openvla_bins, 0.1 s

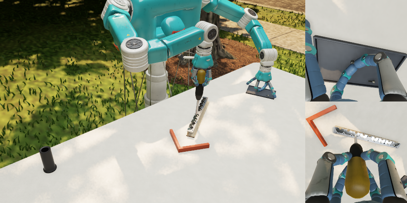R 200 -82 1100, 1 84 54, 80 -33 51, 26, tips 0 -19 123, 21 0 122, 0 21 123, -19 0 123. L 605 -58 1483, 1 86 51, 86 -26 43, 0, tips 0 5 111, 92 0 112, 0 -6 111, -93 0 111. Base. Camera 734, 0 -85 -53

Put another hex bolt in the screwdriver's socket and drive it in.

128 128 128 128 128 128 23 128 128 128 128 128 128 128 128 128 128 128 128 128 128 128 128 128 128 0 128 128 128 128 128 128 128 128 128 129 128 129 128 128 128
